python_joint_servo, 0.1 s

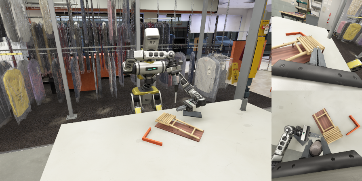R joints 120 6 -99 81 103 -74 50, 484 71 307, 35 17 -92, 42 -91 0, 27. L joints 35 29 -31 71 -63 75 -84, 500 83 96, 0 -98 -19, -100 -1 0, 2. Torso joints 351. Base. Camera 1436 -472 630, -92 22 -34, 24 97 -2
right.servo_j([2.101, 0.106, -1.736, 1.419, 1.806, -1.297, 0.871])
right.gripper.move(0.027)
left.servo_j([0.619, 0.499, -0.543, 1.243, -1.092, 1.301, -1.462])
left.gripper.move(0.002)
torso.move(0.351)
base.move(0.000, 0.000, 0.000)

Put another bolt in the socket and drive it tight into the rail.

right.servo_j([2.104, 0.052, -1.722, 1.387, 1.804, -1.304, 0.897])
right.gripper.move(0.000)
left.servo_j([0.535, 0.564, -0.491, 1.351, -1.031, 1.308, -1.461])
left.gripper.move(0.003)
